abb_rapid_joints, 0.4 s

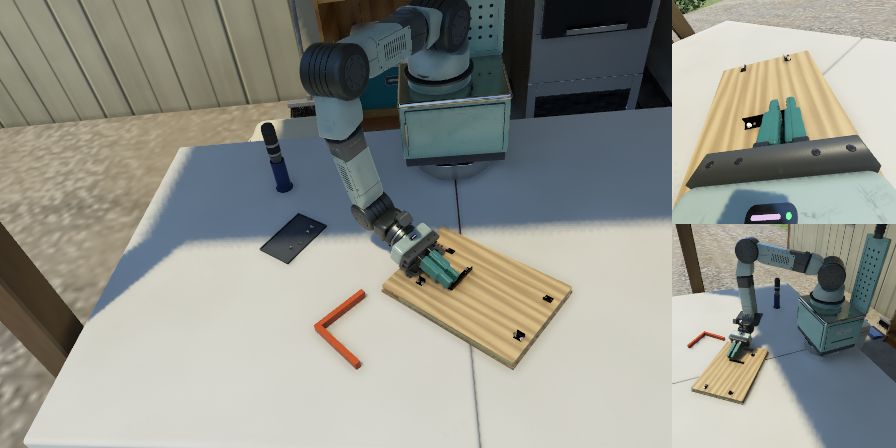R joints 33 74 7 113 105 65 -9, 467 -34 805, 63 70 -33, 74 -67 0, 10. Camera 1205 -51 1654, -72 -19 -67, -10 98 -16
MoveAbsJ [32.6,74.2,6.8,112.5,104.7,65.5,-8.6], vmax, fine, tool0;
g_MoveTo 10.0;

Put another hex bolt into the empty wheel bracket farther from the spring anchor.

MoveAbsJ [33.4,68.9,6.7,115.9,103.6,64.9,-6.1], vmax, fine, tool0;
g_MoveTo 28.0;
